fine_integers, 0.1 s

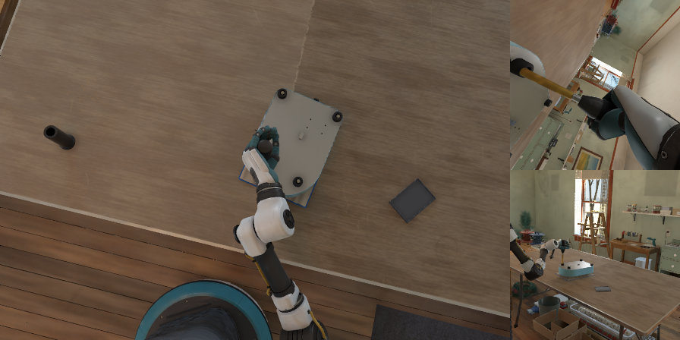R 569 -428 241, 68 -69 -24, 71 70 0, 0, tips 17 39 122, 21 51 126, 5 44 124, -12 47 121, -28 62 108. Base. Camera 312 -306 1259, 18 -6 -98, -29 -96 0
56881,-42795,24116,7100,17016,-5580,0,1652,3948,12241,2088,5052,12554,534,4367,12351,-1236,4746,12131,-2808,6162,10841,0,0,0

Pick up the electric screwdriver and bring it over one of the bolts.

56912,-42787,24125,7102,17010,-5570,111,1652,3448,12241,2088,5652,12555,633,4967,12351,-1236,5446,12131,-2808,6761,10841,-19,-14,-4
